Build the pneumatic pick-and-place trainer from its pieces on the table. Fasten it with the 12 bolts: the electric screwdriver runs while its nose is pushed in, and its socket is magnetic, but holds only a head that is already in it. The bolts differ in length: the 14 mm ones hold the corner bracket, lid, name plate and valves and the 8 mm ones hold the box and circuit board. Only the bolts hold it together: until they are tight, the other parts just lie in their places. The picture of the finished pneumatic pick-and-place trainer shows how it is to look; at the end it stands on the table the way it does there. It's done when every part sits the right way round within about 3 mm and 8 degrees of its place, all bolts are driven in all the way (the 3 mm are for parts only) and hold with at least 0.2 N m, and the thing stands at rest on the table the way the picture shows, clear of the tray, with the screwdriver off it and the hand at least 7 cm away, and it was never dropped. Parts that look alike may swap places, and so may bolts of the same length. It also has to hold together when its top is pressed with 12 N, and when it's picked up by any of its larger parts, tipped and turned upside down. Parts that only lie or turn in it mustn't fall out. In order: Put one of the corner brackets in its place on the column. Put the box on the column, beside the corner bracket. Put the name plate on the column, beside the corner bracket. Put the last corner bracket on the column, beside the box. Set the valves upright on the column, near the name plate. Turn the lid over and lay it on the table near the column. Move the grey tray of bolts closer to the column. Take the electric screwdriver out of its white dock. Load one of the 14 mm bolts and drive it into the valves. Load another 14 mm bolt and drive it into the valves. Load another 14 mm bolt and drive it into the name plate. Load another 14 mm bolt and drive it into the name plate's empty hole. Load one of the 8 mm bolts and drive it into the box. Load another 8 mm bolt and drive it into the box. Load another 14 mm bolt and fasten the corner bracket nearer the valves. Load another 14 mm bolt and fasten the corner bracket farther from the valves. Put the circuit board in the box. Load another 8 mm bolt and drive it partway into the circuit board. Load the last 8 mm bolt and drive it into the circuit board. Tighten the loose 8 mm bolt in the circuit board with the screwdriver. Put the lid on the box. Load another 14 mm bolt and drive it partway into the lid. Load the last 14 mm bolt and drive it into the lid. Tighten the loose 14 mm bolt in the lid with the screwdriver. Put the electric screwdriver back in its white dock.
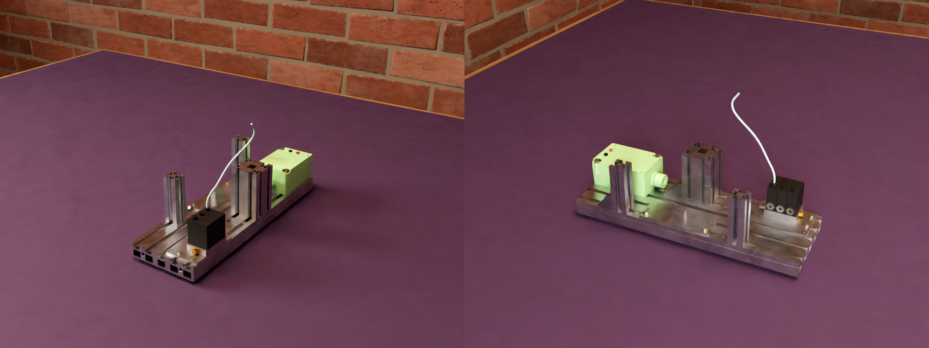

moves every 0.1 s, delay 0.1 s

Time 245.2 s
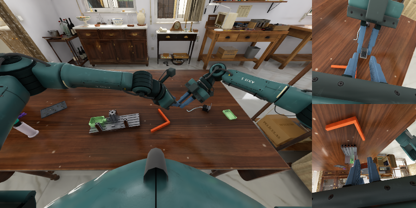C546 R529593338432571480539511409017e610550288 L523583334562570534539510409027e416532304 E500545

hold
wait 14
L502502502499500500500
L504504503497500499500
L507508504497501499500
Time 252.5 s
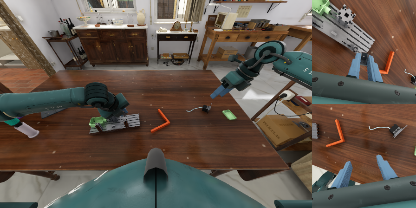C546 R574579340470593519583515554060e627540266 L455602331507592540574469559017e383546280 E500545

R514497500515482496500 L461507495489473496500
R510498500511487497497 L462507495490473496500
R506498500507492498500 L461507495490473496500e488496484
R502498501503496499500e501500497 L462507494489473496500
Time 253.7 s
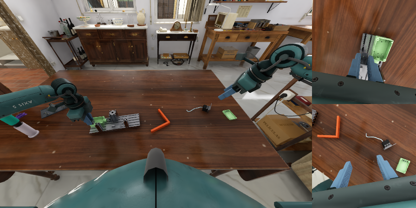C546 R578577340470591529570500572060e630540259 L415613326500600501483499599017e373545264 E500545

L499527500
L500524500
L500520500
L500514500
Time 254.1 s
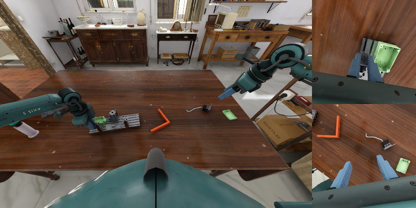C546 R578577340470591529570500572060e630540259 L414625325500600501482499598017e374549265 E500545

L500509500
hold
hold
L500500500
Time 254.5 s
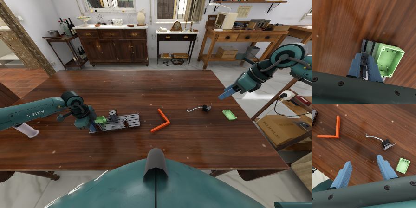C546 R578577340470591529570500572060e630540259 L414627325500600501482499598017e375550265 E500545

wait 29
L501501500501499500500
L502503500502498500500
L502504500
L502504500501499500500
L501504500
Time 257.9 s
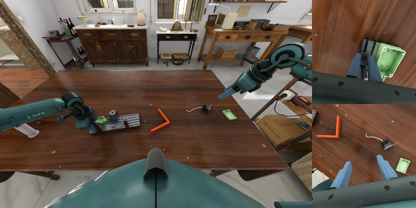C546 R578577340470591529570500572060e630540259 L415628325500600503480497598017e374551265 E500545

L500503500
L500502500
L500502500
L501502500
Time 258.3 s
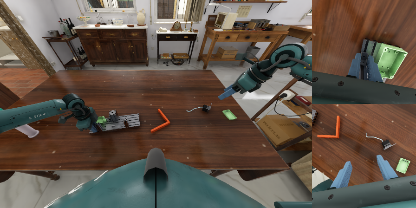C546 R578577340470591529570500572060e630540259 L415630325500600503480497598017e375551265 E500545

hold
L501501500
L501501500
hold
L501501500
hold
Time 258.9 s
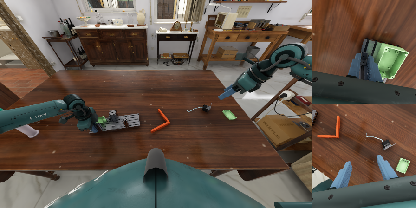C546 R578577340470591529570500572060e630540259 L415630325500600503480497598017e375551266 E500545

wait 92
L501501500500500500515
L501501500500500500510
hold
hold
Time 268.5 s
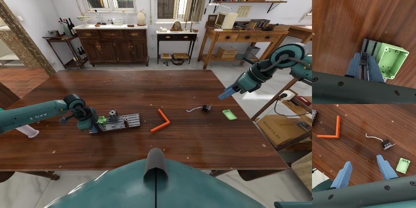C546 R578577340470591529570500572060e630540259 L416630325500600503480497598027e375551266 E500545

hold
L500499500
L500497500
L500495500
L499493500500500499500
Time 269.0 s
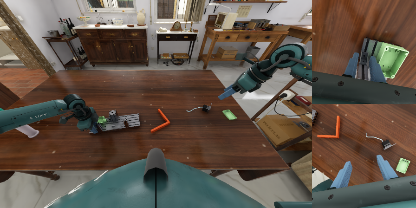C546 R578577340470591529570500572060e630540259 L416629325500600503480497598027e375551265 E500545

L499492499501500495500
L498492499502500492500
L499494499502500488500
L499496500502500484500
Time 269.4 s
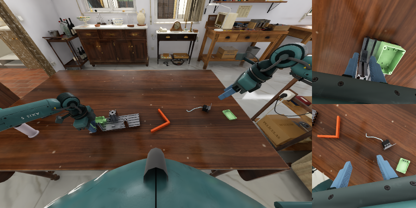C546 R578577340470591529570500572060e630540259 L415626325511599505480497598027e372549261 E500545

L498499500502501482500
L497500500503501482500
L497500500503501482500
L497500500503500481500
